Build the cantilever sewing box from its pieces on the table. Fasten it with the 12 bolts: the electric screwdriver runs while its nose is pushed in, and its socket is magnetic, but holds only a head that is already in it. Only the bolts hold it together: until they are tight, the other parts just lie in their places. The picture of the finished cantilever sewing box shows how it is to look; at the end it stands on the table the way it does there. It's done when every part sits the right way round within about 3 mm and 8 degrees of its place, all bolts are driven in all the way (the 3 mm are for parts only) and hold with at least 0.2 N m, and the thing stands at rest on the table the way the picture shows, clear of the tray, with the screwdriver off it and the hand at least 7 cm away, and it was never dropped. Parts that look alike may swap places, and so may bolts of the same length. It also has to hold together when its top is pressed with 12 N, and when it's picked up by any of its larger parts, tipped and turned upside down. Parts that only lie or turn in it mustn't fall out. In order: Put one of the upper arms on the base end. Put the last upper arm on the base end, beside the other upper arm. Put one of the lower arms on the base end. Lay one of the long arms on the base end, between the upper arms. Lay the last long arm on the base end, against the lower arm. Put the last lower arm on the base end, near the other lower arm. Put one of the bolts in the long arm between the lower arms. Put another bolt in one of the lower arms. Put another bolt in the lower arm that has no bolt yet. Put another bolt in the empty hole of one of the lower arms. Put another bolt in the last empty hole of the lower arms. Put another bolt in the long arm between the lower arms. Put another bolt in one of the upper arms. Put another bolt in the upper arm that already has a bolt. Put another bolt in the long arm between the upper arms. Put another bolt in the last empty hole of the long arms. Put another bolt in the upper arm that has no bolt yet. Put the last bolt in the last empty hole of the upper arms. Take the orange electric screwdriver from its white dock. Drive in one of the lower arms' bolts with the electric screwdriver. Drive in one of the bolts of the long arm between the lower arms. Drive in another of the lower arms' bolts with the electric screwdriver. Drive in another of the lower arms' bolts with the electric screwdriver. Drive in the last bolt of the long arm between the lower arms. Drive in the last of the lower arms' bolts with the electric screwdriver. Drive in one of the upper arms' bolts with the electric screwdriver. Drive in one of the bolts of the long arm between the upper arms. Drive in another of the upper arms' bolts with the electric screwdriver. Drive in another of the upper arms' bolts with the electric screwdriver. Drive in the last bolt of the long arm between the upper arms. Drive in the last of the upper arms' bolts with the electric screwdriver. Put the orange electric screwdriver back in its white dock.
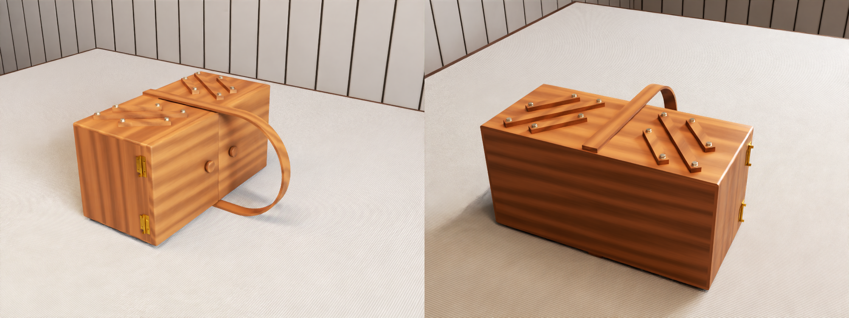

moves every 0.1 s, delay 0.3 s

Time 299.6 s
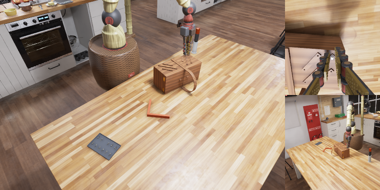C542 R573659542506599491579501562012e496515557

R472492465501507500500
R469496458501509500500
R466499455501510501500
R465500454501510501496
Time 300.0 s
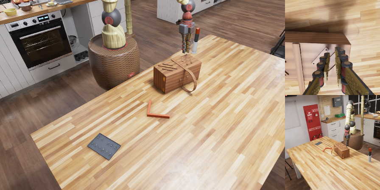C542 R568653536506599492581500558012e490512555

R465501455501510500500
R465499455501511500500
R464497455500511501507
R464495454500511501500
